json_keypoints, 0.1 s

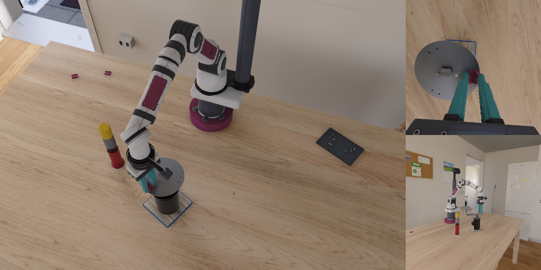R 457 -27 209, 1 0 -100, 92 -39 1, 17. Camera 844 283 1118, -54 -20 -82, -34 94 -1
{"arm": {"points": [456.2, -26.4, 329.3, 439.8, -19.8, 209.2, 474.1, -34.1, 209.5]}}

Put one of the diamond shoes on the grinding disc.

{"arm": {"points": [456.2, -26.4, 329.3, 432.9, -16.9, 209.1, 481.0, -37.1, 209.5]}}
